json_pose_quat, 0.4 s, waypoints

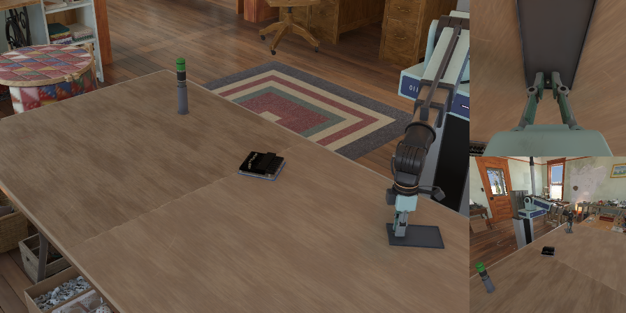R 564 205 21, -1 0 -100, 67 74 -1, 15. Base. Camera 1782 924 1040, -56 -66 -50, -76 65 -1
{"arm": {"position": [0.564, 0.205, 0.021], "rotation": [0.004, -0.358, -0.934, 0.001], "gripper": 0.015}, "base": [0.000, 0.000, 0.000]}

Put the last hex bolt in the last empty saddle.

{"arm": {"position": [0.564, 0.205, 0.017], "rotation": [0.004, -0.360, -0.933, 0.001], "gripper": 0.008}}
